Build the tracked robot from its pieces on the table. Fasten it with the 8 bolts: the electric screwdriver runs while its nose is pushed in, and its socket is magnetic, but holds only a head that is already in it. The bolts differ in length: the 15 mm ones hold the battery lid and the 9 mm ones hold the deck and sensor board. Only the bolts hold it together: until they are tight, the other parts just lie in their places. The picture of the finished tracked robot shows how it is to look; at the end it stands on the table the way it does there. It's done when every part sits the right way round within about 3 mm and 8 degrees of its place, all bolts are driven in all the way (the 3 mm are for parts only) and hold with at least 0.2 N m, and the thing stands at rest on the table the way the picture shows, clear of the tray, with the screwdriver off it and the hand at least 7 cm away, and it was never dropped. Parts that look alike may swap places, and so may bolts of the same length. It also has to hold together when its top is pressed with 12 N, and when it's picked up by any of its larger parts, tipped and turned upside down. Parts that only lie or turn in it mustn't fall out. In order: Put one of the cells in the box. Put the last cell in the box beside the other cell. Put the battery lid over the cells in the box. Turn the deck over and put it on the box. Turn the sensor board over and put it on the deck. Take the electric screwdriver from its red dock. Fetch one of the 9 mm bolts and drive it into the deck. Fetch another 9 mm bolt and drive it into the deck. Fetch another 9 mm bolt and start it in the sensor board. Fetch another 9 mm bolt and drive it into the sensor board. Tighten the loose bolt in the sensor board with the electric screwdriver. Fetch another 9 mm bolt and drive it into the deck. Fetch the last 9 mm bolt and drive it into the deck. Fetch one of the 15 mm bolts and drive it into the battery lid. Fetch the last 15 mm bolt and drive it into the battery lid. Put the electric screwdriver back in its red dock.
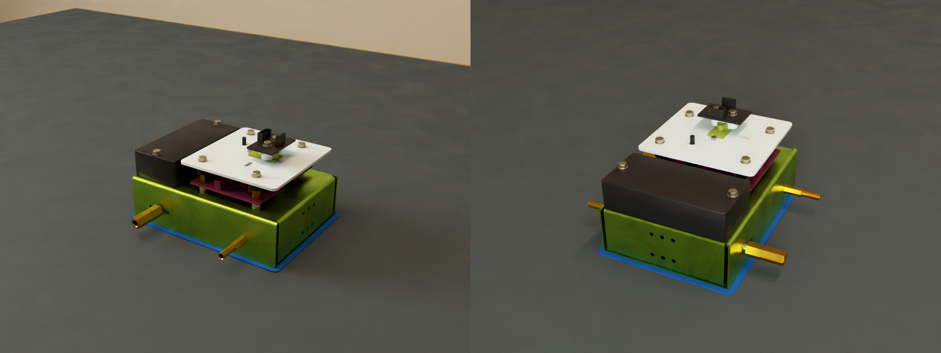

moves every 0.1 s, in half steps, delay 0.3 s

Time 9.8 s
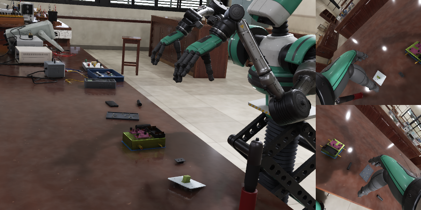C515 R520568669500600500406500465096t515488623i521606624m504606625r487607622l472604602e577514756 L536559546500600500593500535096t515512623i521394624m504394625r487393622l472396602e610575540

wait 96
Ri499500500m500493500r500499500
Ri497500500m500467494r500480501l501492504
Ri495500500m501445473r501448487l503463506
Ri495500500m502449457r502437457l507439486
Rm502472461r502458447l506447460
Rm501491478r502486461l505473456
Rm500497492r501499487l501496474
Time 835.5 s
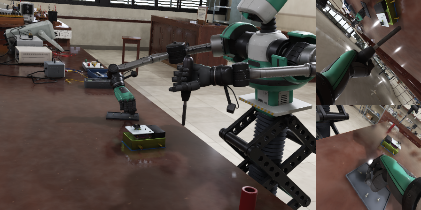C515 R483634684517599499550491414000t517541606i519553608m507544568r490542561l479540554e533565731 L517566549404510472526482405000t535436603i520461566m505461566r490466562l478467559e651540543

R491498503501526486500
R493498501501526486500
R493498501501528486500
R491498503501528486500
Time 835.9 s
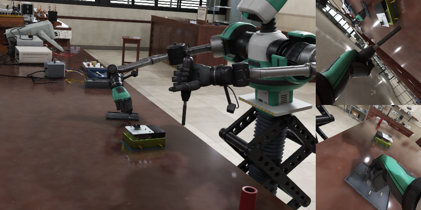C515 R481634684526596495530487405000t517541606i519553608m507544568r490542561l479540554e533567731 L517566549404510472525482405000t535436603i520461566m505461566r491466562l478467559e651540543

R491498503501528486500
R493500501502526487500
R493500501502526487500
R493500501501528486500 Lr499493493
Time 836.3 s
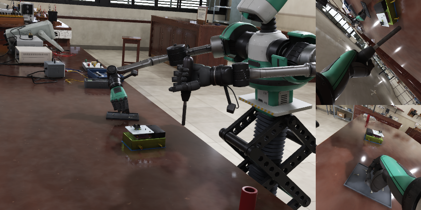C515 R480633684535593490509486401000t517541606i519553608m507544568r490542561l479540554e534568732 L517566549404510472525482405000t535436603i520461566m505461566r491466562l478467559e651540543

R493502501501528486500e504498513 Li500493493
R494502503501528486500
R493500504501528486500
R493502504501528486500
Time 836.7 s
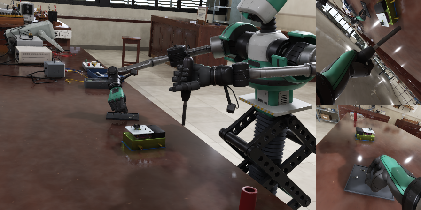C515 R478633684542589483488487402000t517541606i519553608m507544568r490542561l479540554e535569734 L517566549404510472525482405000t535436603i520461566m505461566r491466562l478467559e651540543

R494500500501526486500
R496502501501526486500
R496502501501528486500
R494502503501528486500 Li501493494m501494490r498493492
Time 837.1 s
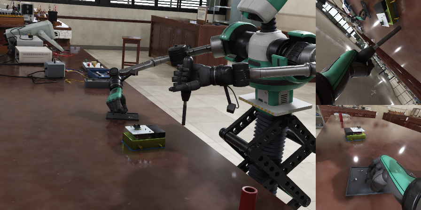C515 R477634684547585474467490406000t517541606i519553608m507544568r490542561l479540554e536569738 L517565549404510472526482405000t535436603i520461565m505461566r491466562l478467559e651540543

R494502503501528486500
R496502504500524489500
R499502501500516492500
R499504501500510497500 Lr499493493
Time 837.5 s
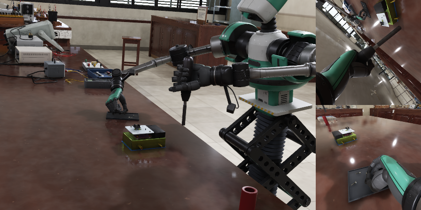C515 R476634683550580465448496415000t517541606i519553608m507544568r490542561l479540554e537569743 L517565549404510472525482405000t535436603i520461565m506461566r490466562l478467559e651540543

R499506499 Lm500494490
R500506500
hold
hold
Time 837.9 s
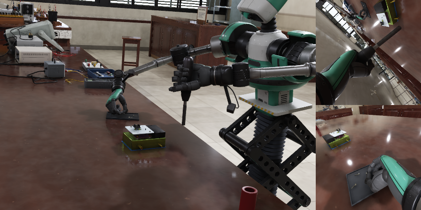C515 R475635684550576459437500422000t517541606i519553608m507544568r490542561l479540554e539570746 L517565549404510472525482405000t535436603i520461565m506461566r490466561l478467559e651540543

Lm499494489
hold
Ri500499499
R500500500500500497500t500501500i500499500 Lr500493493
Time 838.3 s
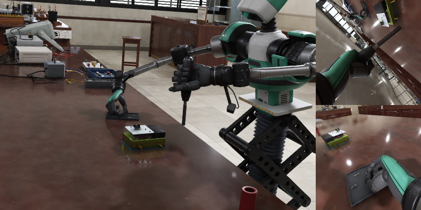C515 R475635683549577459436499423000t517541606i519553608m507544568r490542561l479540554e539570746 L517565549404510472526482405000t535436603i520461565m506461566r490466561l478467559e651540543

Rt500499500i500501500
Rt500498500
R501500501500500500500t500497500i500503500
Rt500497500i500503500
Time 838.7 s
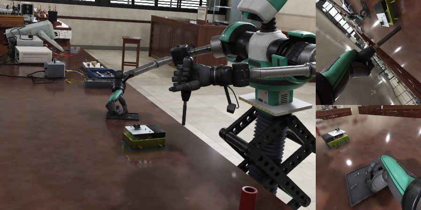C515 R475635683550576459437500423000t517541606i519553608m507544568r490542561l479540554e539570745 L517565549404510472526482405000t535436603i520461565m505461566r491466561l478467559e651540543

Rt500495500i499506500m500500501r500500501l500500501 Lr499493493
Rm500500504r500499503l500499503 Lm500494490
Rt500496500m500500505r500498504l500499504
Rr500498505
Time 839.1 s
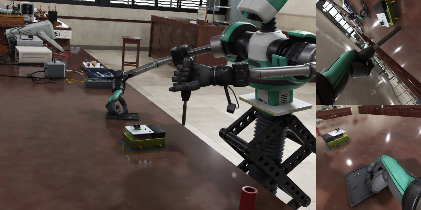C515 R475635684550577459437500423000t517538606i519555608m507544568r490542561l479540554e539570746 L517566549404510472526482405000t535436603i520461565m505461566r491466562l478467559e651540543

Rm499500503r500500504l500500502
Rr500500504
Rr500501502l500500501
Rl500500501
